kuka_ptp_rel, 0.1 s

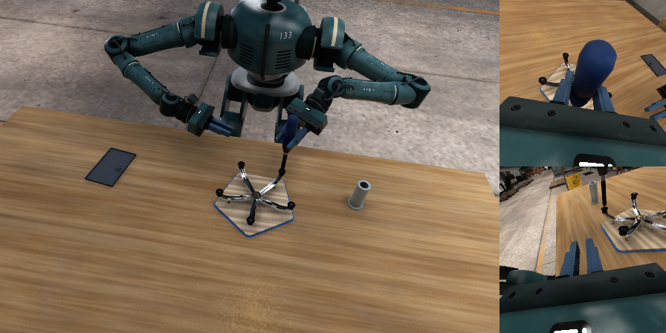R joints 60 68 -82 122 -29 26 -87, 380 -78 101, 15 96 -23, 99 -15 0, 13. L joints 78 58 -72 129 49 -50 -133, 500 104 197, 72 -52 -47, -58 -81 1, 31. Torso joints 260. Base. Camera 1185 67 808, -68 -5 -73, -15 99 6

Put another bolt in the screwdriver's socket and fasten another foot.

L: GRIP(0.3)
